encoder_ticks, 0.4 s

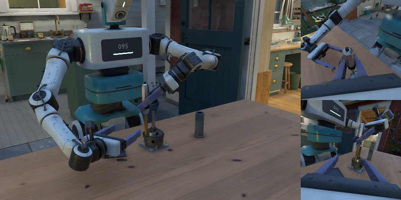R joints 55 33 -65 44 -34 111 -110, 424 -148 110, -53 85 -6, 85 53 0, 100. L joints 76 27 -75 91 -59 73 118, 388 -54 184, -38 -66 -65, -86 50 0, 30. Torso joints 308. Base. Camera 1305 -593 540, -81 51 -30, 54 84 -1
2676,2420,1304,2554,1656,3306,798,100,2914,2359,1198,3086,1371,2880,3391,30,308,0,0,2048

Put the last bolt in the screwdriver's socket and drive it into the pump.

2677,2419,1304,2552,1657,3307,799,100,2922,2361,1177,3082,1387,2866,3375,0,307,0,0,2048
